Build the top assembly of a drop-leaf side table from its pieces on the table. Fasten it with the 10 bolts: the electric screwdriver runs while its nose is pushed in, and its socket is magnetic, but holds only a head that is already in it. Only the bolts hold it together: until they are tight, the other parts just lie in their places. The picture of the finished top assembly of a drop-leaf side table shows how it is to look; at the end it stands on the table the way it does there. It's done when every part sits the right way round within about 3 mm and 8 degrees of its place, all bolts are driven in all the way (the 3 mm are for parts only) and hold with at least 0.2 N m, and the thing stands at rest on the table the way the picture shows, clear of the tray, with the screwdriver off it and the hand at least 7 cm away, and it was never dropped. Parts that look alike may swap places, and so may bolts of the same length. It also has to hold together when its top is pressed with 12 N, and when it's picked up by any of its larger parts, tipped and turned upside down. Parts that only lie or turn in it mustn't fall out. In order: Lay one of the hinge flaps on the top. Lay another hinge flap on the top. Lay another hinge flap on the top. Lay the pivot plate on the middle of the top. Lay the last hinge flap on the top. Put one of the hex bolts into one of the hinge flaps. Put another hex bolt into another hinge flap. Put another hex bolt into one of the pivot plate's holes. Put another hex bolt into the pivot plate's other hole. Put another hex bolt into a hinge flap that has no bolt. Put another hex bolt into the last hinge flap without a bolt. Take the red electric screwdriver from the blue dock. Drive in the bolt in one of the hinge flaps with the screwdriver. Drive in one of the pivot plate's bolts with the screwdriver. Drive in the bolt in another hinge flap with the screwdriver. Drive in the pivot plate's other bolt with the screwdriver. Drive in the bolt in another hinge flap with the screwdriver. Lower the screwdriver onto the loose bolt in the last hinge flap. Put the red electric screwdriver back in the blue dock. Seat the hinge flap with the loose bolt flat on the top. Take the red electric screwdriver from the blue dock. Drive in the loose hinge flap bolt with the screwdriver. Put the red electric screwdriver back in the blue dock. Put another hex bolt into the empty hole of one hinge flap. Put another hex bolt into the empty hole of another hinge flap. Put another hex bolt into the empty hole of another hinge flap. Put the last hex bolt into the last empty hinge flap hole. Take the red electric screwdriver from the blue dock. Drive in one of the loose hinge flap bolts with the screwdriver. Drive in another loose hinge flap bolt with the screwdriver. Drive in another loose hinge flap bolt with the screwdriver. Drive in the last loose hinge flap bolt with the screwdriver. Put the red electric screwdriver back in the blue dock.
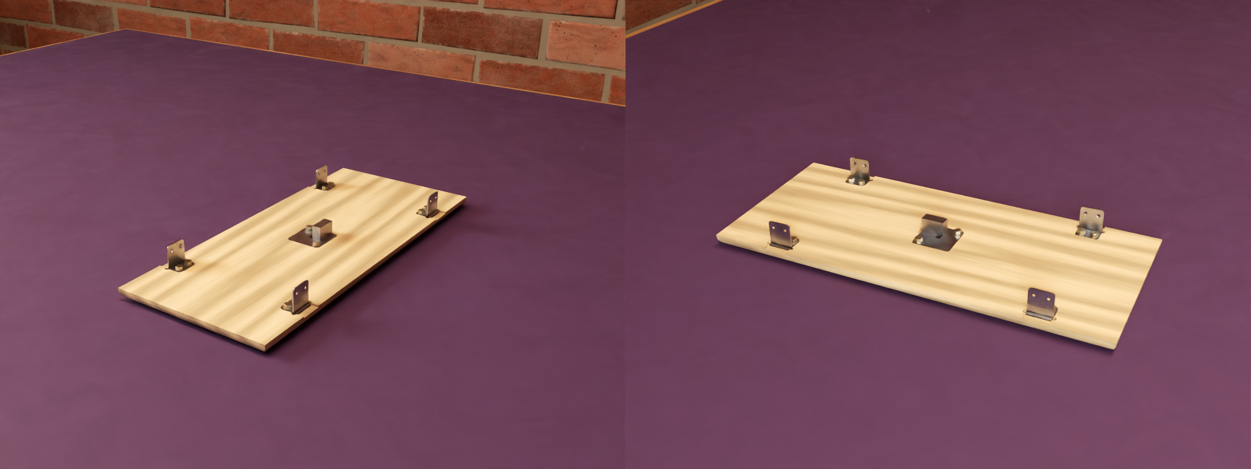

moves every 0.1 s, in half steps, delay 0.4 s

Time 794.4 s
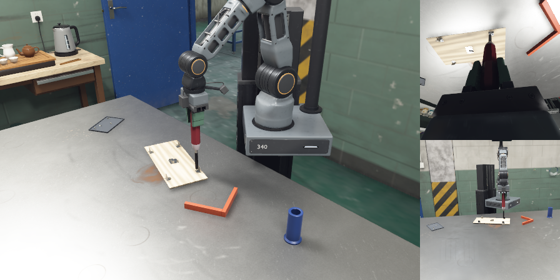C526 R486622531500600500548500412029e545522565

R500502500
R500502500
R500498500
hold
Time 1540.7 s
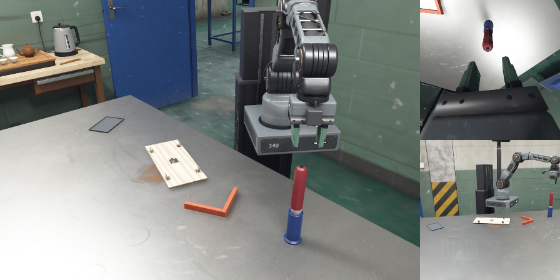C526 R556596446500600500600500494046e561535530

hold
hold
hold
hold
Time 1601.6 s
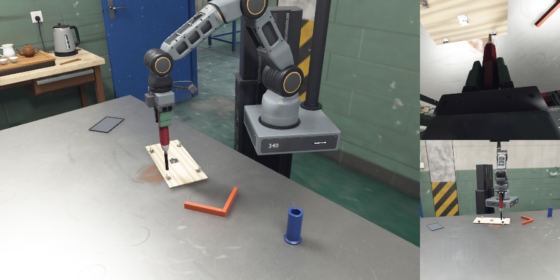C526 R462619521500600500545500411029e529531557

R500502500
hold
R500498500
hold
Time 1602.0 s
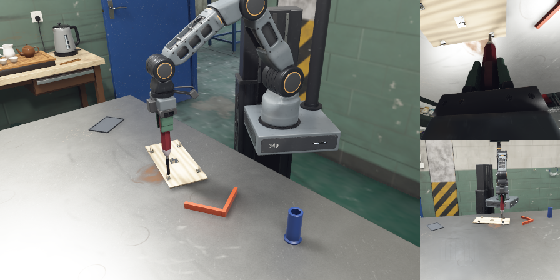C526 R462622521500600500545500411029e528532556

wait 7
R501498498
R501500498
R501502498
hold
R500502500
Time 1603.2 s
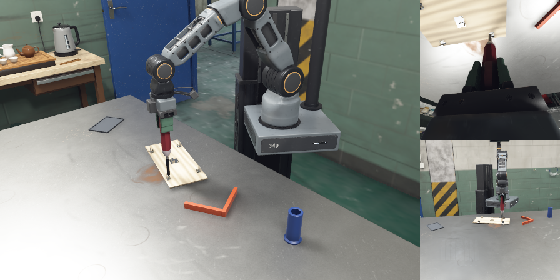C526 R462622521500600500545500411029e528532556

R500502500
R500504500
R500498500
hold
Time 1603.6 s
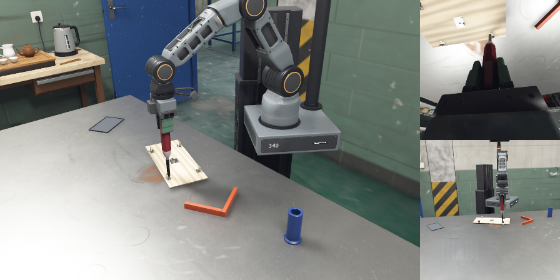C526 R462623521500600500545500411029e528532556

hold
hold
hold
hold
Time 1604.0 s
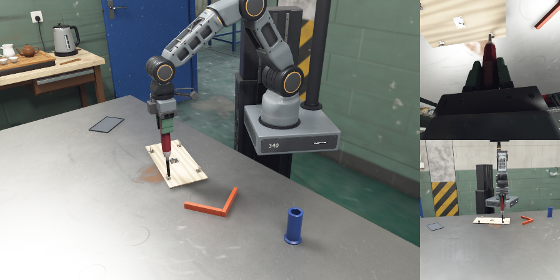C526 R462623520500600500545500411029e528532556

hold
hold
hold
hold
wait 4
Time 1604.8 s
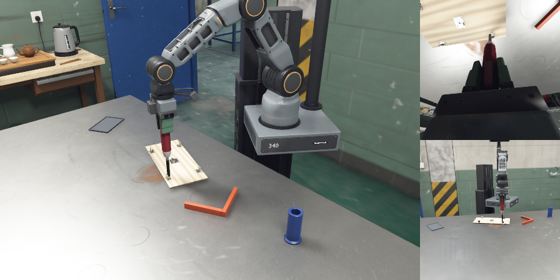C526 R462623520500600500545500411029e528532556

hold
R500502500
R500504500500498500500
R500506500
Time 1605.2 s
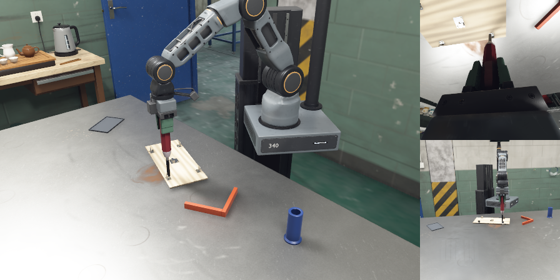C526 R462623520500600500545500411029e528532556

R502508501
R500508503
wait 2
R499506502
R498506499
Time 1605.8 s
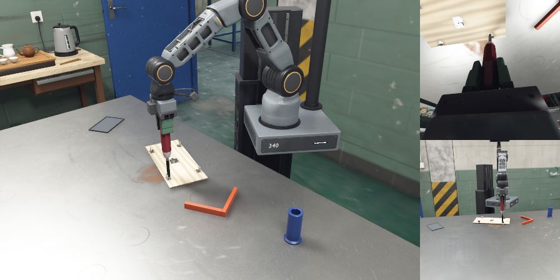C526 R462623520500600499546499411029e527532556

hold
R501506498
R503506500
hold
